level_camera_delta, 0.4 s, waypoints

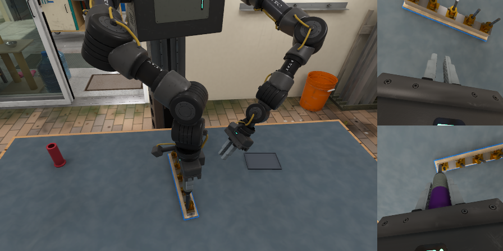R 5 582 437, 0 100 1, -24 -1 97, 31. L 144 661 622, -53 82 -21, -37 -1 93, 15. Camera 777, 1 64 77, 100 -1 0

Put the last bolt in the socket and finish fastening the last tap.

R500499498500500500469 L500500500500500500500
